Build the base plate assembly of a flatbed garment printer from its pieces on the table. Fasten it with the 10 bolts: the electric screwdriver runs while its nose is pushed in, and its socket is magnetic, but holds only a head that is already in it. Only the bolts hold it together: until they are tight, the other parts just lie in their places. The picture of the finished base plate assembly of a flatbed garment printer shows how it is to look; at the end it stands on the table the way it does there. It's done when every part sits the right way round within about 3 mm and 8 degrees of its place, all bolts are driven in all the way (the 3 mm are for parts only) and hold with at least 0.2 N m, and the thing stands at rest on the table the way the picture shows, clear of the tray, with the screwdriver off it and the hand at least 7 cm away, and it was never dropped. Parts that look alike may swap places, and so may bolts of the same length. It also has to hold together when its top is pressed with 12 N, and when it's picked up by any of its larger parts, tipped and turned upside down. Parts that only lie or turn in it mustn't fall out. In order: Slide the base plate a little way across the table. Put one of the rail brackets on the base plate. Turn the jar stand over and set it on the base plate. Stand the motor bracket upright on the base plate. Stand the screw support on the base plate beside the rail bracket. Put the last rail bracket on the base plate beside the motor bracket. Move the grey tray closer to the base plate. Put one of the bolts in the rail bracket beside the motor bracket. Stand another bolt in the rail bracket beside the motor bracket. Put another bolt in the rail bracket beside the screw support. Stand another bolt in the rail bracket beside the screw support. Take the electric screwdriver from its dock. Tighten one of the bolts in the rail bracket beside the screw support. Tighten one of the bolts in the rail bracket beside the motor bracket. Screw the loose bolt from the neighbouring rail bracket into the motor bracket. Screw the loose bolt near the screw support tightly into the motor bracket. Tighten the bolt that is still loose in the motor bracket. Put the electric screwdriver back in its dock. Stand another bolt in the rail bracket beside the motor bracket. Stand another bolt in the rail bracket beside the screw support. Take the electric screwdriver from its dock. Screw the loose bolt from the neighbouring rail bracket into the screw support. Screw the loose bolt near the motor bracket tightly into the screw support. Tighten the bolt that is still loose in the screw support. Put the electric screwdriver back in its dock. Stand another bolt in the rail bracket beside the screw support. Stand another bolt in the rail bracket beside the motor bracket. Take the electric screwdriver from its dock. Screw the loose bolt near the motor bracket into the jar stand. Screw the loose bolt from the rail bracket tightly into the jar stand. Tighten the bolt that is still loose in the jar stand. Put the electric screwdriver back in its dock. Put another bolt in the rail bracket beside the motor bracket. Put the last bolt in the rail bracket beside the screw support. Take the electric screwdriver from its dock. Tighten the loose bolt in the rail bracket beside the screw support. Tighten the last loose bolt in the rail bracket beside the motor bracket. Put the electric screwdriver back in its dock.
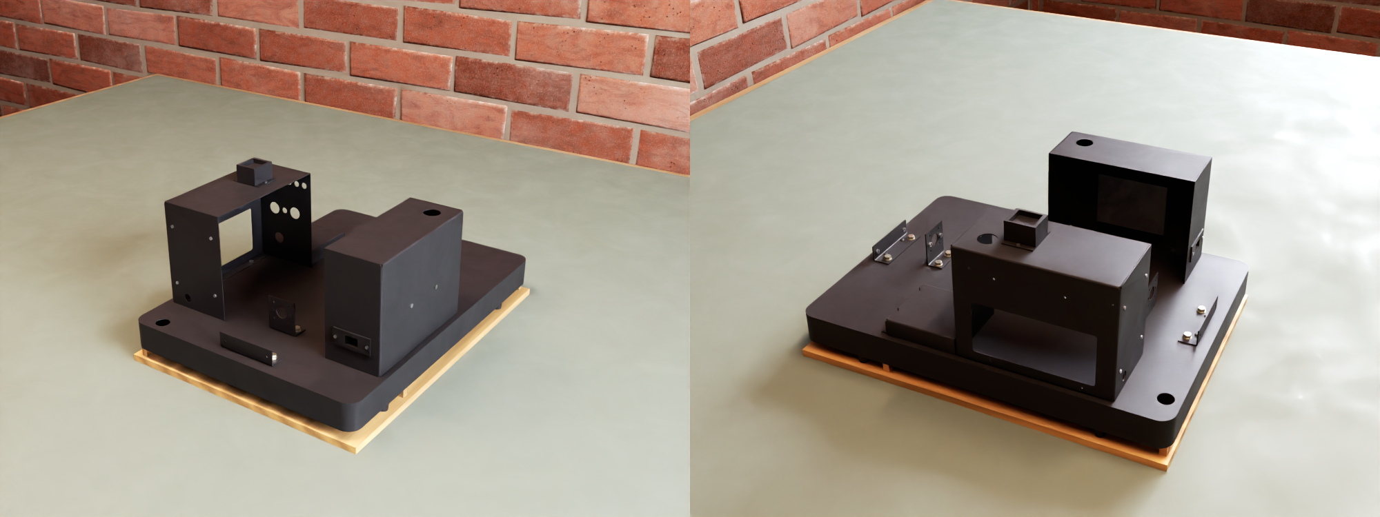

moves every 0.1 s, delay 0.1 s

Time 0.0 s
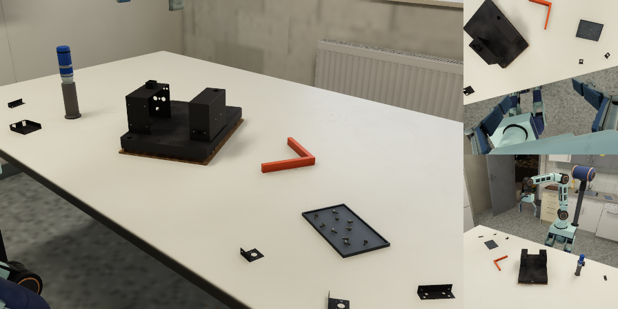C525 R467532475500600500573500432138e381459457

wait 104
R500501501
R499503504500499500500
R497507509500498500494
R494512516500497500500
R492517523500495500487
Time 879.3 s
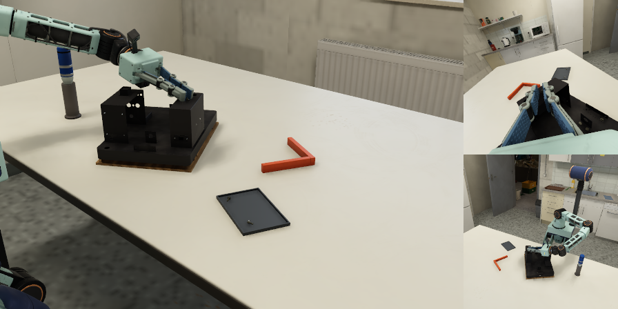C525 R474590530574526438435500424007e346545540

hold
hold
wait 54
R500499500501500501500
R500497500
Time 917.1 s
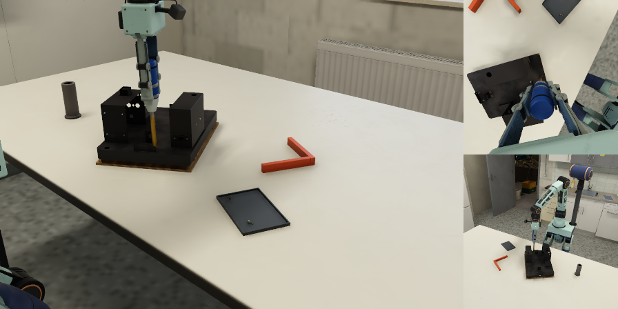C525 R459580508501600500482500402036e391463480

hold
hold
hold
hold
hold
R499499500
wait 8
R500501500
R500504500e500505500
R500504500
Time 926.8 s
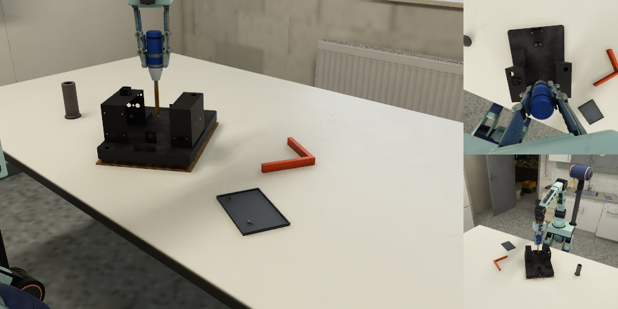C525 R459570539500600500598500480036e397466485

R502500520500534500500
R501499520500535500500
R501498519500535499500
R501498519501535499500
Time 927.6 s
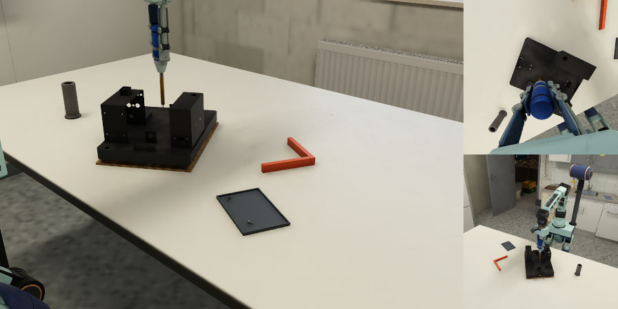C525 R459570555500600500530500405036e396473500

R499498517501534500500
R499499516501530500500
R499499513500525500500
R499499508500517500500
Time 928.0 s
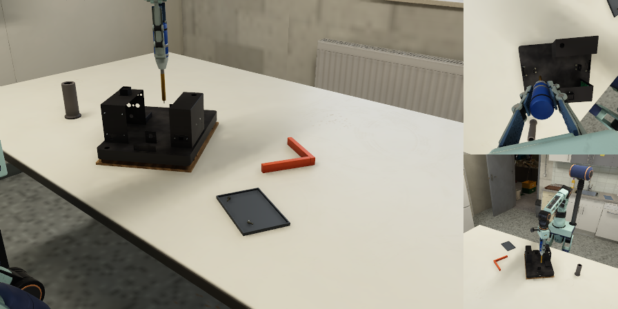C525 R459570561500600500492500400036e395477506

R499499505500510500500
R499499502500505500500
hold
hold
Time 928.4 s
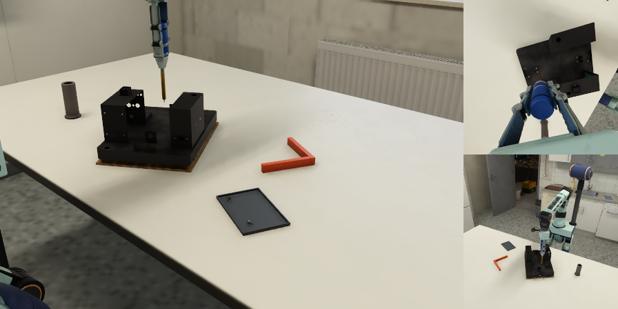C525 R459570563500600500482500402036e394478507

hold
hold
hold
hold
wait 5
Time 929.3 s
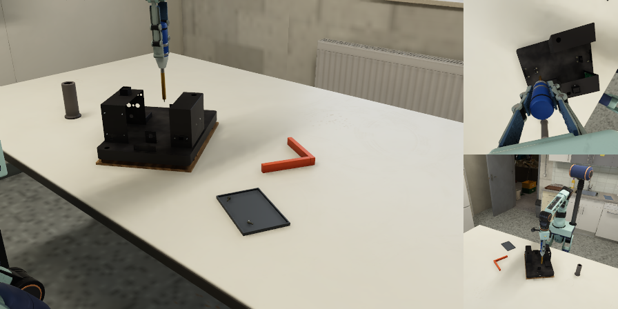C525 R459570563500600500482500402036e394478507

hold
hold
hold
R496500500
R490501501
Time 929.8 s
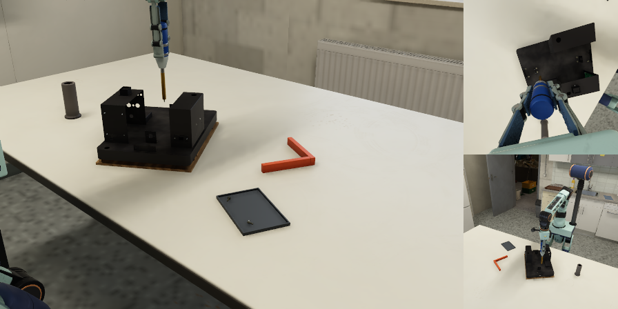C525 R458570563500600500482500402036e394477507

R482502503
R476504505
R477509505
R483513503
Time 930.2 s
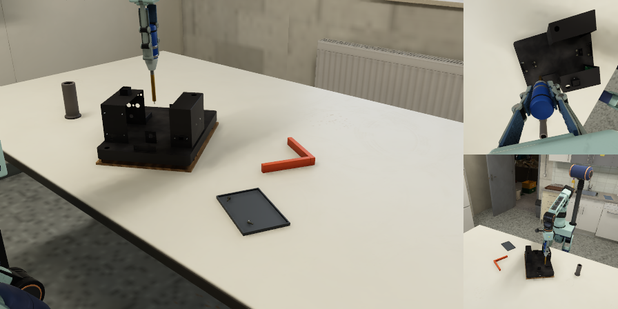C525 R449573565501600501482501402036e389475506

R491515501
R497514500
R500509499
R501504498
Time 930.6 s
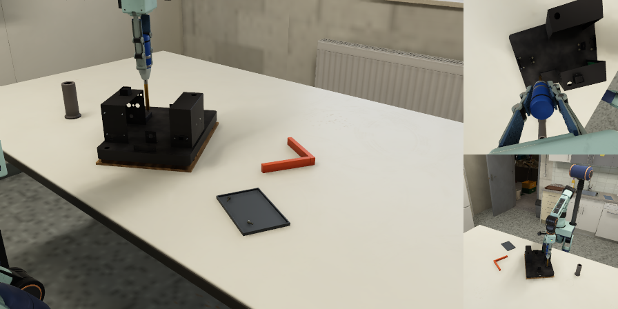C525 R447579565500600500482500402036e389476507

hold
hold
hold
R500499500
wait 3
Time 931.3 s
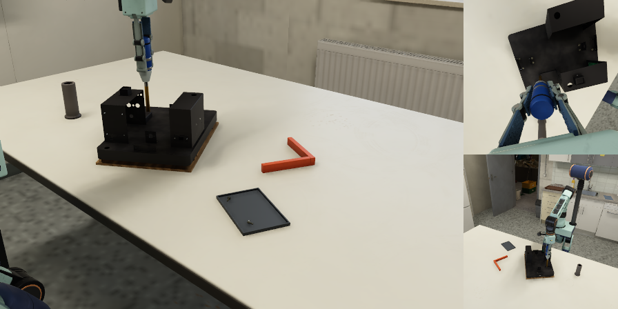C525 R447579564500600500482500402036e389476507

R499499501
hold
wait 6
R500500500
R500502500
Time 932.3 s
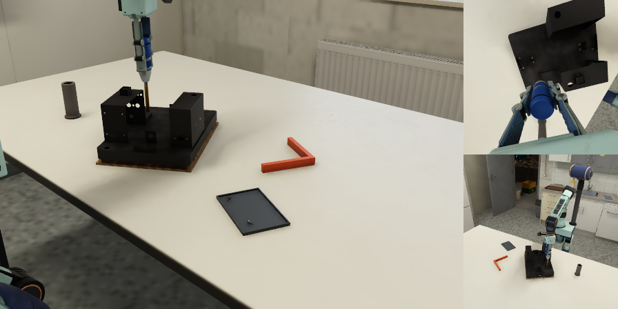C525 R447580565500600500482500402036e389476507

R500503500e497504502
hold
hold
hold
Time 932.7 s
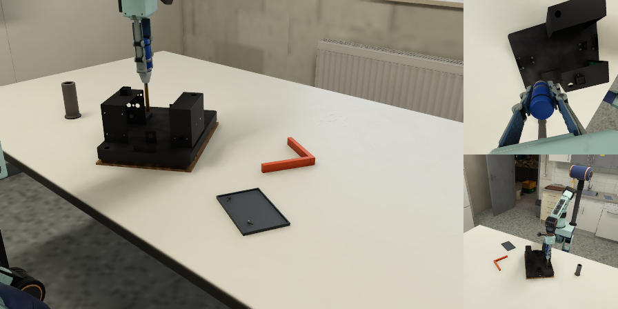C525 R447580565500600500482501402036e388477508

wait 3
R500500500
R500499500
R500497500
R500496499
hold
R500499499
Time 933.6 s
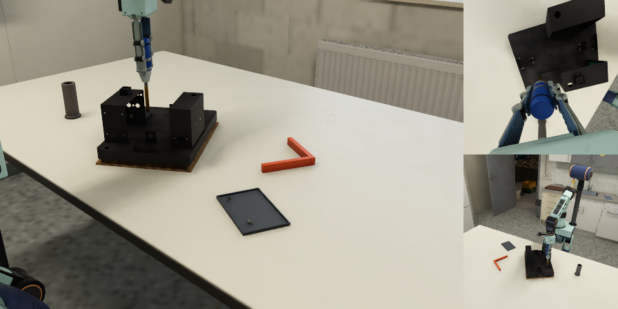C525 R447580564500600500482500402036e388477508

R500500500
R499501500
R499501500
hold
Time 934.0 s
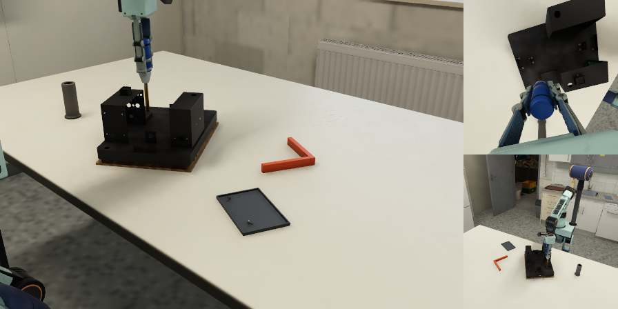C525 R447580564500600500482500402036e388477508

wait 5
R500500500
hold
R500500500
hold
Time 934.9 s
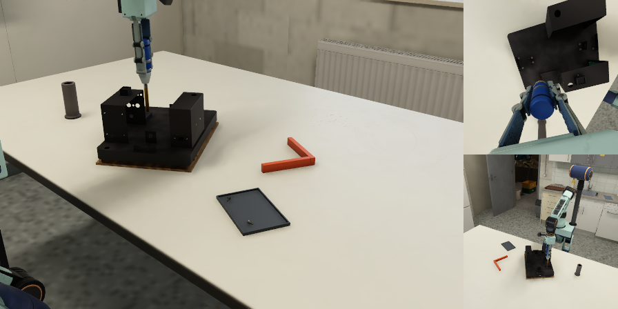C525 R447581564500600500482500402036e388477508

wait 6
R500500500
R500502500
R500502499
R500501499
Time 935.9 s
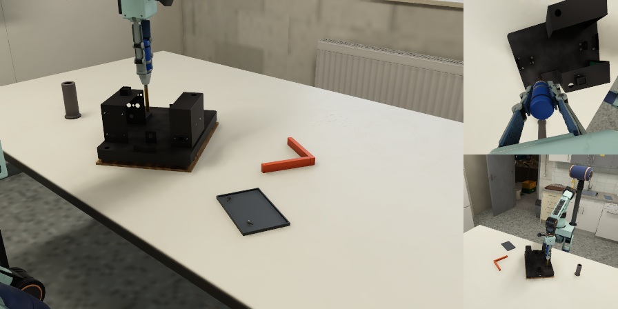C525 R447581564500600500482500402036e388478508

hold
hold
hold
hold
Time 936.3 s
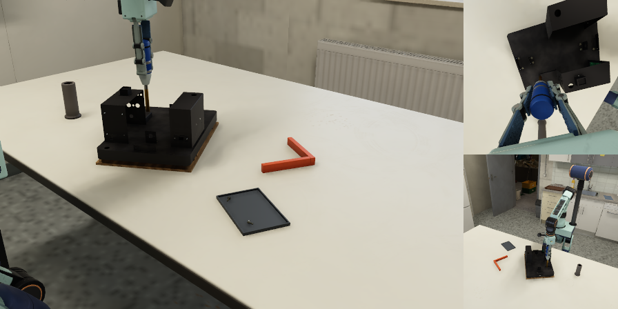C525 R447581564500600501482501402036e388477508

hold
R500501500
R500502500
R500504500
hold
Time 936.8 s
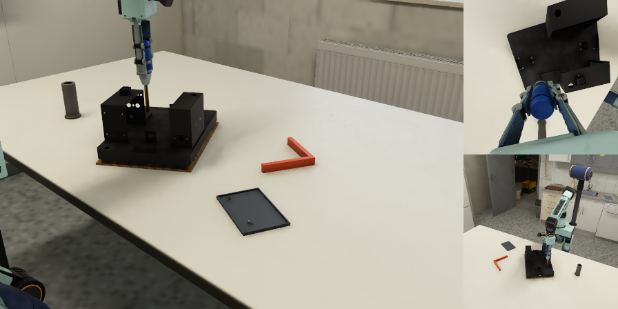C525 R447582564500600501482501402036e388478508

R500504500
hold
hold
hold
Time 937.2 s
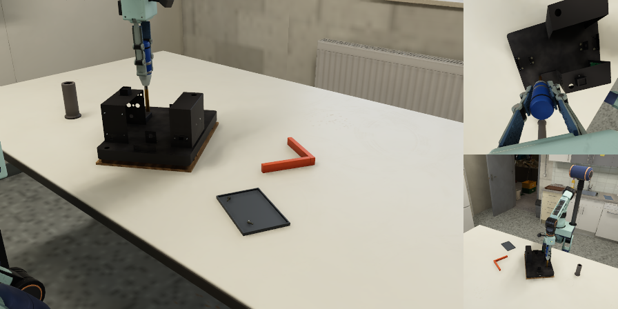C525 R447582564500600501482501402036e389478508

hold
hold
hold
hold
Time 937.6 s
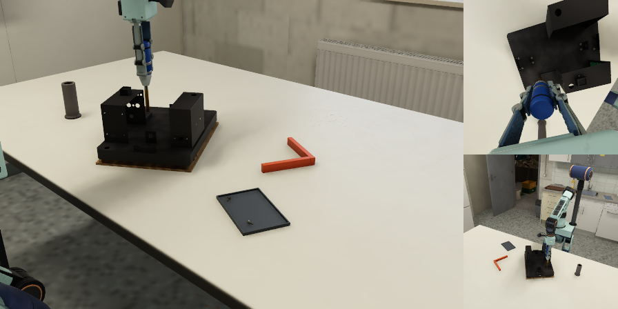C525 R447582564500600501482501402036e389478508

hold
hold
hold
hold
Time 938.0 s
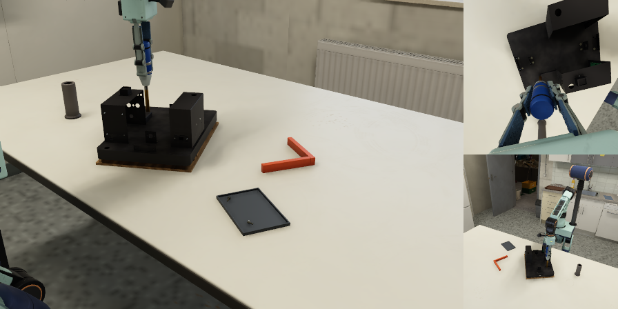C525 R447582564500600501482501402036e389478508

R499502500
R499499500
R500495500e500494501
R500494500
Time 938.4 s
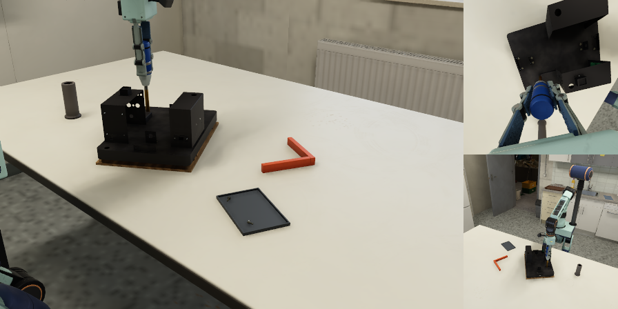C525 R447582564501600501482501402036e388477508

R500495500
hold
hold
hold
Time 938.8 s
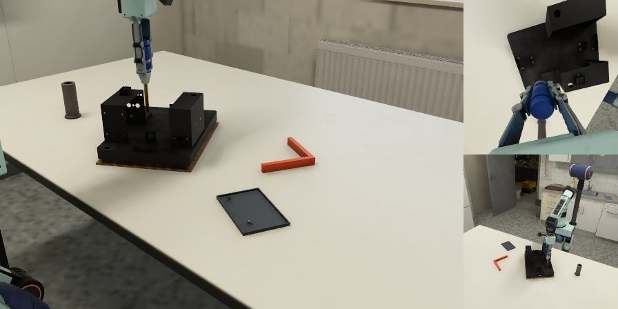C525 R447581564500600500482500402036e388476508

hold
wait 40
R500497500
R500493500
R502489501
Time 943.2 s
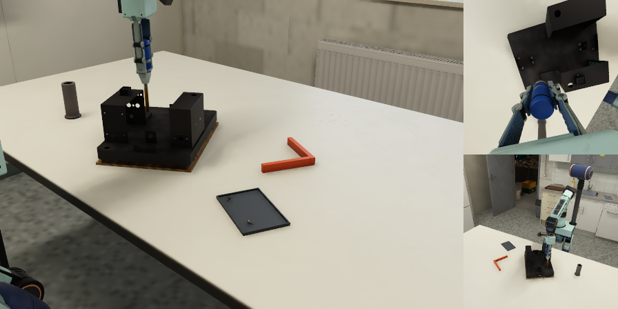C525 R447580564500600500482500402036e388476508

R506485502
R513484504
R522484507
R531489510
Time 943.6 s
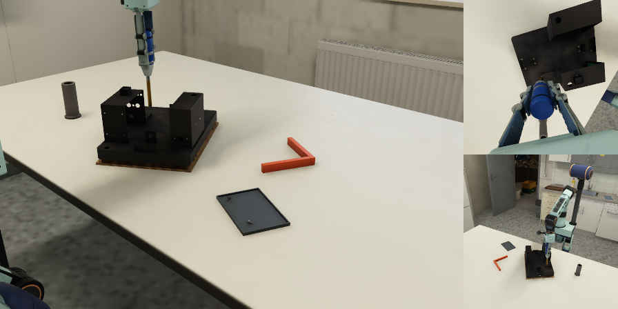C525 R452573566500600500482500402036e391477509

R539495513
R541500514
R536501512
R527500510
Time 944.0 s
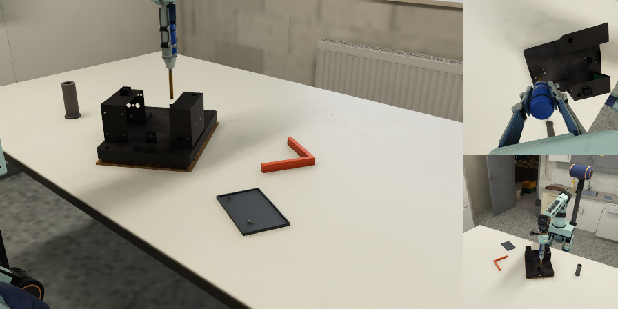C525 R469573572500600500482500402036e404489515

R518499506
R510499503
hold
hold
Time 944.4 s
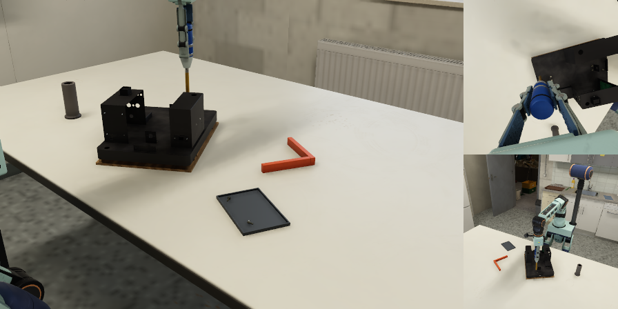C525 R474573574500600500482500402036e408493516

hold
hold
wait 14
R499500500
R497502501
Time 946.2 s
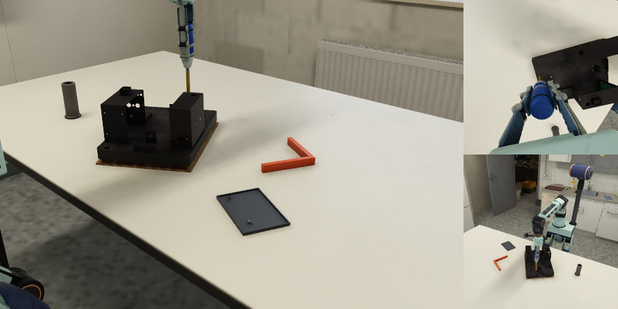C525 R474573574500600500482500402036e408493516

R494505501
R493509501
R494511500
R496511501
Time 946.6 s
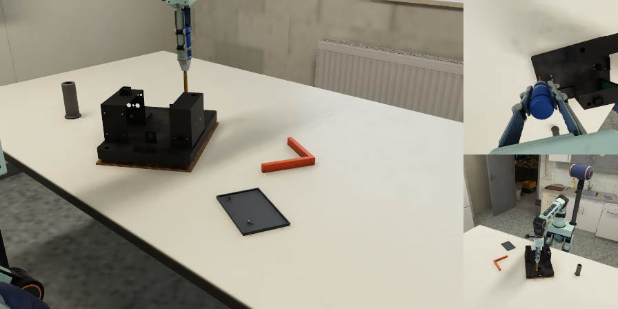C525 R472577574500600500482500402036e406492517

R498508500
R500504500
R500502499
hold
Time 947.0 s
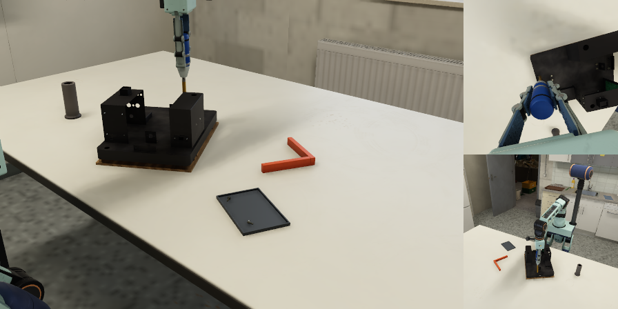C525 R471580574500600500482500402036e406493517

hold
hold
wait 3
R500499501
hold
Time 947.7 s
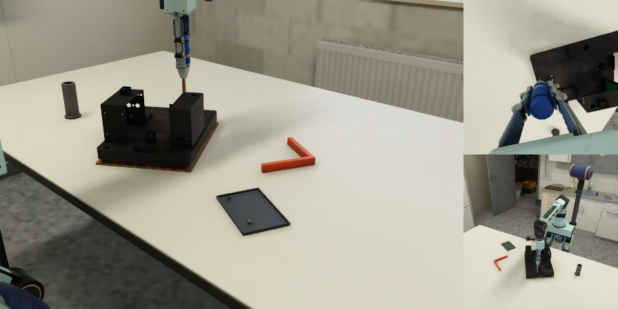C525 R471580574500600500482500402036e406493518

R500499501
hold
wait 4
R500500500
R500502500
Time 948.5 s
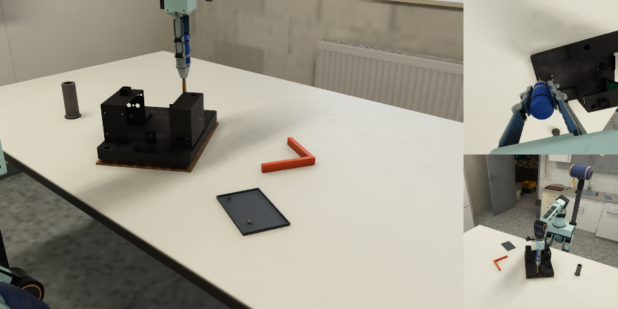C525 R471580575500600500482500402036e406493518

R500504500
R500503499
hold
hold
